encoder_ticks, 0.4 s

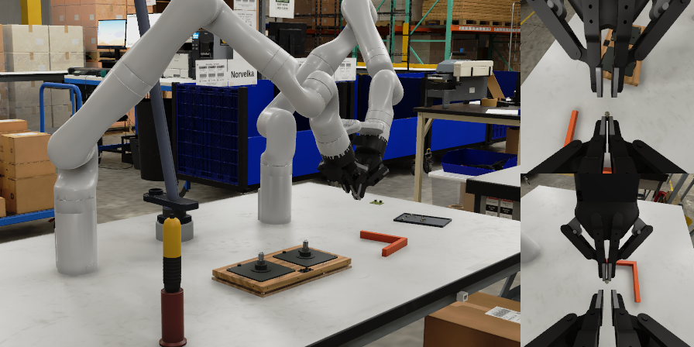R joints 42 42 0 85 -54 46 -80, 410 223 935, -16 64 -75, 97 25 1, 11. L joints -69 41 -65 127 1 31 86, 393 285 910, 15 -57 -81, -97 -26 0, 2. Camera 1469 -1156 1275, -69 70 -18, 71 71 1
2521,2530,2046,3011,1431,2566,1141,11,1257,2516,1305,3491,2063,2397,3021,2

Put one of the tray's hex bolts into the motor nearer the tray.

2521,2555,2032,3004,1415,2555,1154,11,1257,2516,1305,3491,2063,2397,3022,0
